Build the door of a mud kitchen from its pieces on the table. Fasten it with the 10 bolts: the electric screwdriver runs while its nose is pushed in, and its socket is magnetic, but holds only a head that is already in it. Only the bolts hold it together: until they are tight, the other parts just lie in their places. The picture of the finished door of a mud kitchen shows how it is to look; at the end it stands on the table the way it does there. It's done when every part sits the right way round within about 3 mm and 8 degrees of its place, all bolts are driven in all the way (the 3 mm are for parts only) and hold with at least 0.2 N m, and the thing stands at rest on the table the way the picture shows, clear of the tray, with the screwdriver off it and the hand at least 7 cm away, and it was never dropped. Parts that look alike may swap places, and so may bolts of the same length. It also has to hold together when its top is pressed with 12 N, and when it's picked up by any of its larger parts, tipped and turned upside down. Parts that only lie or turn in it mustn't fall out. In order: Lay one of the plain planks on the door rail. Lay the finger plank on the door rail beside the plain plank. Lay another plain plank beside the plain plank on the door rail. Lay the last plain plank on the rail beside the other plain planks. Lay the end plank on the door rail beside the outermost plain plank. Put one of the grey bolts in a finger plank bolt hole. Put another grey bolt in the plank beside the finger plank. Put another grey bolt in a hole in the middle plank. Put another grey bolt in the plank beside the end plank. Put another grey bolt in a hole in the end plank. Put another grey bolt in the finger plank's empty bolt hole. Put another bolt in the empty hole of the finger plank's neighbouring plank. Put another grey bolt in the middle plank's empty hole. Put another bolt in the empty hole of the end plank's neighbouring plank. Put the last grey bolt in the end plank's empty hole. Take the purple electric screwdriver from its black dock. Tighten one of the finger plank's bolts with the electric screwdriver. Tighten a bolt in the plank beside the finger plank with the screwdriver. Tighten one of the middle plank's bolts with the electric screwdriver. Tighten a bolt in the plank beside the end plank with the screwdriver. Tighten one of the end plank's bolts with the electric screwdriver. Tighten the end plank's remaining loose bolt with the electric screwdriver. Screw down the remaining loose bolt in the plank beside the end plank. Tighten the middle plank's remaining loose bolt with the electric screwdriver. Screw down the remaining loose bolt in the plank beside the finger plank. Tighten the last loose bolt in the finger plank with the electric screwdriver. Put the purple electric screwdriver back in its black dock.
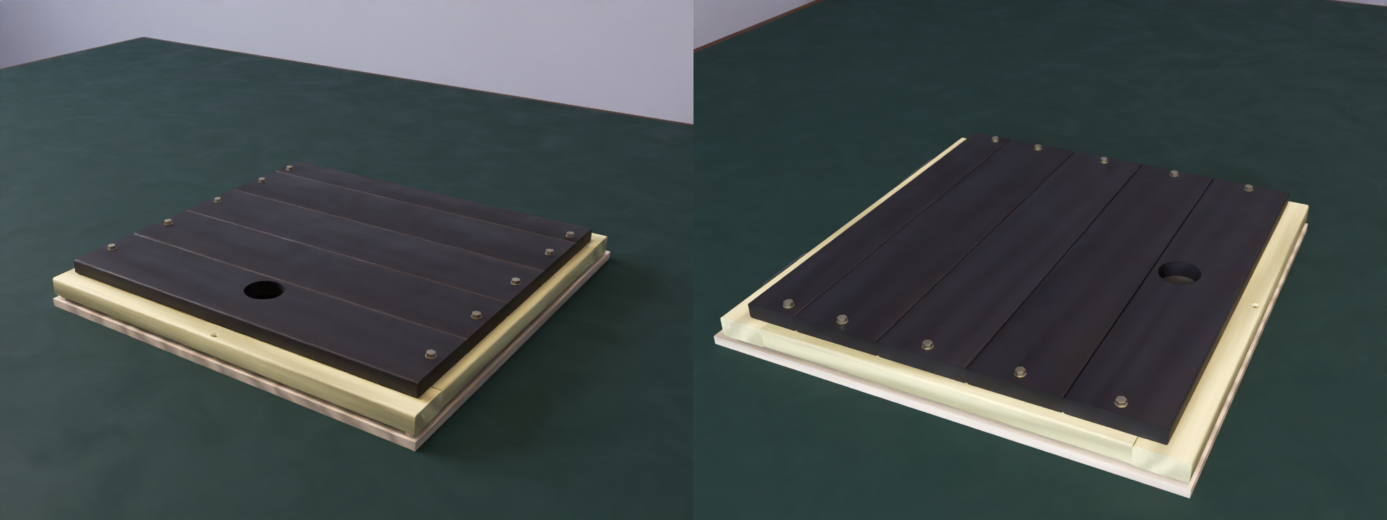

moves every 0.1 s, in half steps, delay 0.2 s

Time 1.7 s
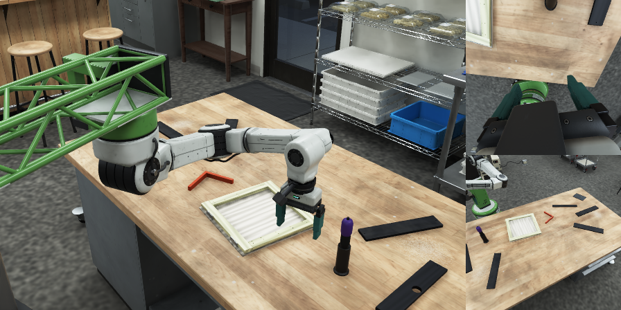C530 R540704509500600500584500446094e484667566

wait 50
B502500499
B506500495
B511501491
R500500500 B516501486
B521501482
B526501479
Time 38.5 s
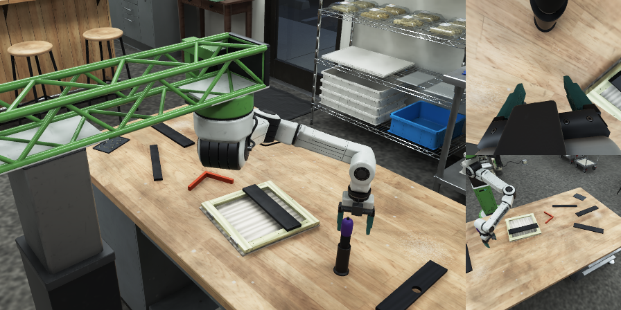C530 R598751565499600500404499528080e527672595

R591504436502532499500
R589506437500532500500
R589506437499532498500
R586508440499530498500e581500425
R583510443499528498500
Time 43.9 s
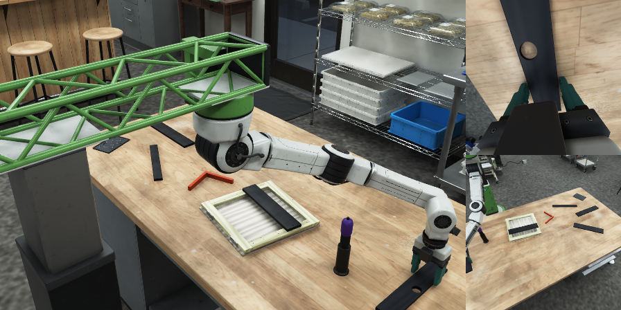C530 R643767532500600500433500574060e568679553

R500498500500500500490
R500498500500500500490
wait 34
R500492500e503490503
R500472500500498500500
R497452503500494500500
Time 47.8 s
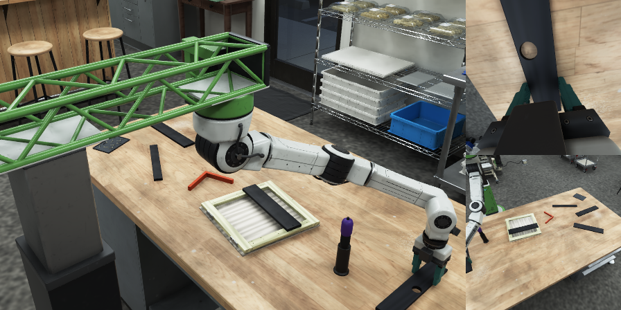C530 R643767532500600501433500574059e568678553

R485446512498482501500
R479452518498472501500
R476468522498464501500
R474482522501462502500
R474488522501462502500e480490531
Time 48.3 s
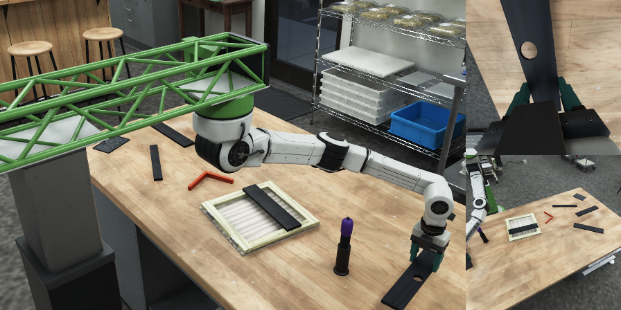C530 R640756535501600500423501563059e566674561

R474488522500462500500
R472488523498462501500
R470492524498462501500
R472492523501462502500
R472490523501462502500
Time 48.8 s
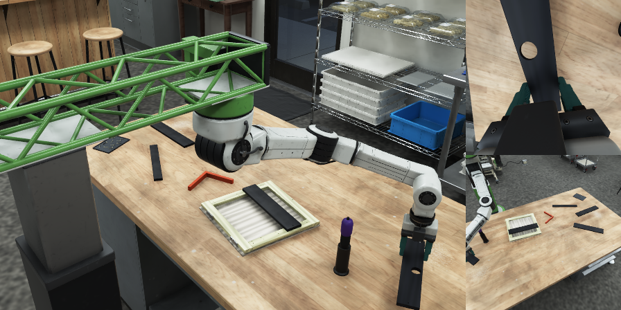C530 R632753542501600500404501529059e558672572

R472492523500462500500
R472494523498462501500e474496529
R472496523498462501500
R473494525500462500500
R472496523500462500500
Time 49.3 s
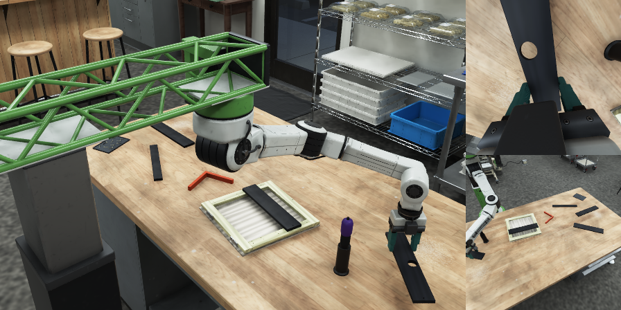C530 R626752548500600501400500497059e552672578

R472498523498462501500
R472498523498462501500
R474498522500462500500
R474498521500462500500e475500518
R474498521498462501500
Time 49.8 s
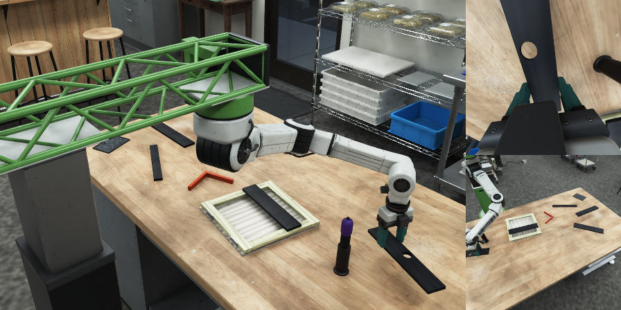C530 R619751554500600500407500462059e545673584

R472498523498462501500
R472498523500462500500
R473498525500462500500
R473498525500462500500
R472500523500462500500
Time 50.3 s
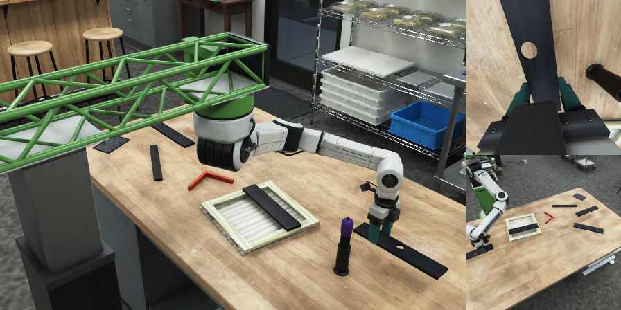C530 R611751560500600500427500432059e537674589

R474498522500462500500e473500512
R474498522500462500500
R474498522500462500500
R472502523498462501500
R473500525500462500500
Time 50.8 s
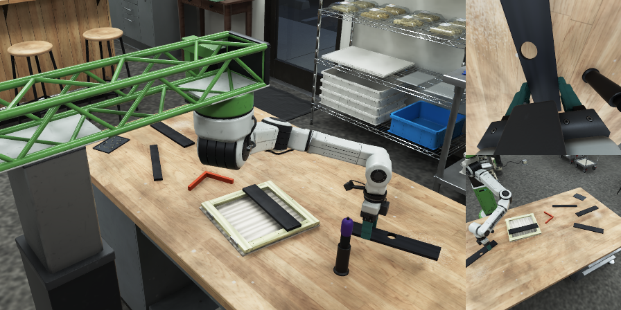C530 R604751567500600501455501411059e529675592

R473498525500462500500
R473498525500462500500e468502512
R473498525500462500500
R472498523500462500500
R472498523500462500500
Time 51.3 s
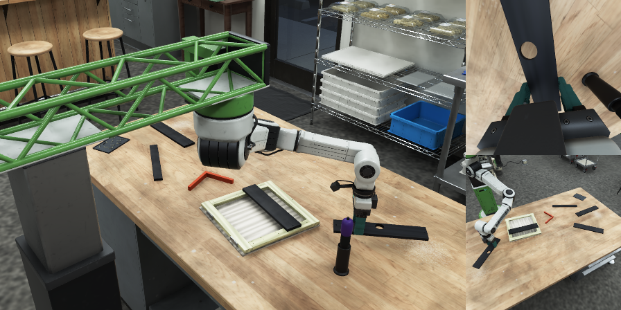C530 R597751573500600500489500401059e520678595

R472500523500462500500
R472500521500462500500
R472500521500462500500
R472498523500462500500e468504506
R473498525500462500500
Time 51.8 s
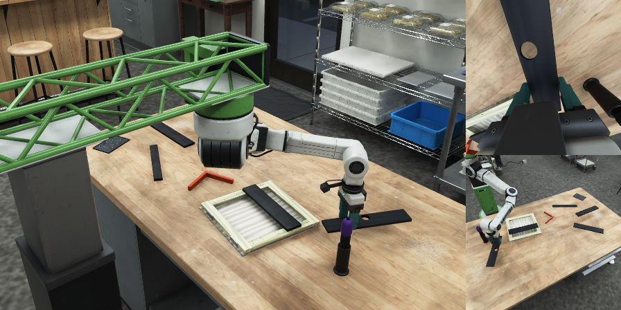C530 R590751579499600500525500403059e511680597

R475498524500462500500
R474498522499462498500
R472498521502462499500
R472498521502462499500e468504501
R474500522500462500500
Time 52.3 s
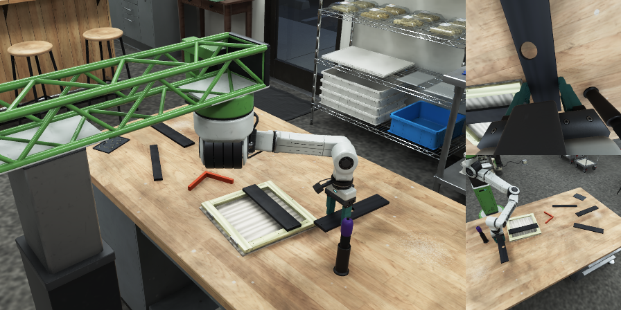C530 R582751586500600500560500420059e500683597

R475500524500462500500
R474500522500462500500
R472500523500462500500
R472500523500462500500
R472500523500462500500e471504496
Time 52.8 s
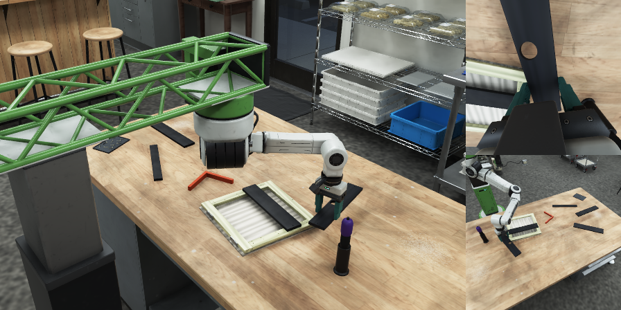C530 R575751592500600500582500443059e494684597

R472500523502462499500
R472502523502462499500
R474504522500462500500
R474504522500462500500
R472504521500462500500
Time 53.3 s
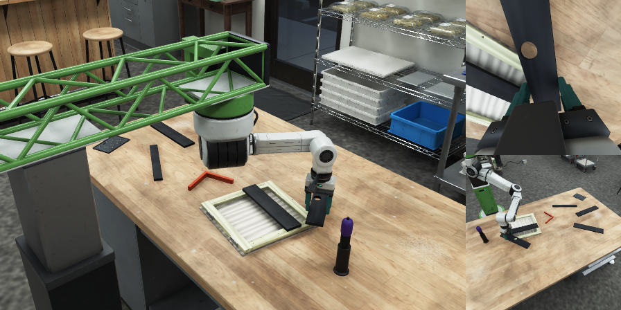C530 R567752598500600500598500479059e485687595

R472504521502462499500e474508495
R474506522502462499500
R474506522500462500500
R472506523500462500500
R472508523500462500500
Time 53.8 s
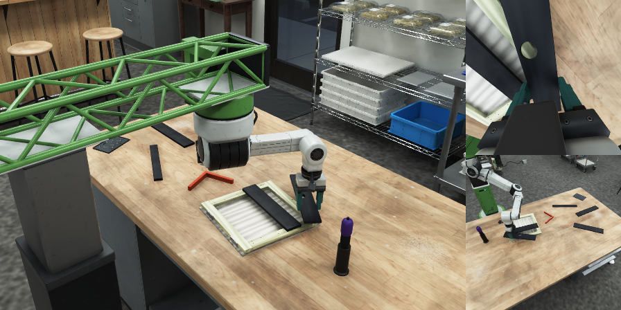C530 R561754604500600500599500511059e480690593

R474508522500464500500
R477506519501468502500e485504493
R481506518503472501500
R484504515502478499500
R491502510500486500500
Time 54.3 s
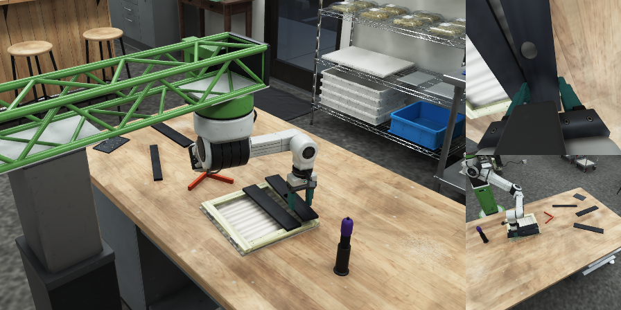C530 R554756609500600500591500542059e475693590

R494500507500492500500
hold
hold
hold
hold
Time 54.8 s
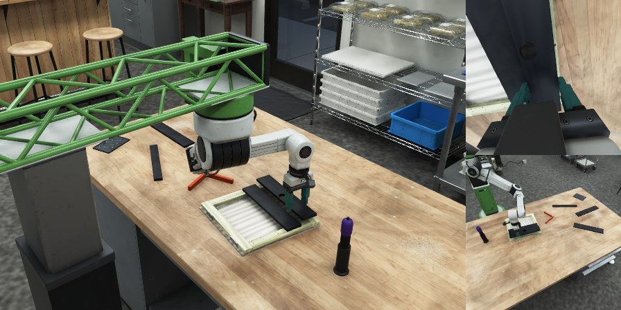C530 R552756611500600500586500551059e473694589

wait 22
R499500498501500502500
R499508498498500505500
R499516496496500508500
R499516496496500508500
R497512497496500506500
R495508498
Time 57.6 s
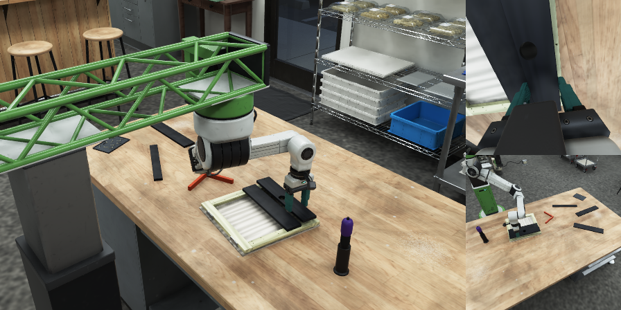C530 R552759611496600498586504551059e475694589

R495506498
hold
hold
hold
hold
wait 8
